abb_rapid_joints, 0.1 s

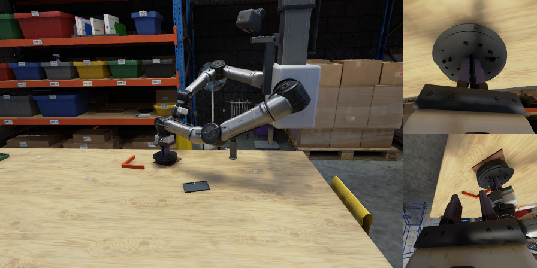R joints 106 38 -124 98 -90 41 -159, 600 -172 181, 33 27 -91, -64 77 0, 38. L joints 56 -9 -39 46 28 -96 -77, 638 -21 58, 1 -1 -100, 93 -36 1, 7. Torso joints 304. Base. Camera 324 1267 583, 8 -95 -31, -100 -8 -3
T_ROB_R: MoveAbsJ [105.7,37.6,-123.7,98.1,-89.8,41.1,-158.9], vmax, fine, tool0;
T_ROB_R: g_MoveTo 37.7;
T_ROB_L: MoveAbsJ [56.2,-9.3,-39.4,46.0,27.7,-96.1,-76.6], vmax, fine, tool0;
T_ROB_L: g_MoveTo 6.9;
Set_torso [304.4];
Set_base [0.0,0.0,0.0];

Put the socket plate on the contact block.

T_ROB_R: MoveAbsJ [105.8,37.6,-123.8,98.3,-89.9,41.1,-158.7], vmax, fine, tool0;
T_ROB_L: MoveAbsJ [56.1,-9.1,-39.3,45.8,28.0,-97.0,-76.6], vmax, fine, tool0;
T_ROB_L: g_MoveTo 0.0;
Set_base [0.0,-0.2,0.0];
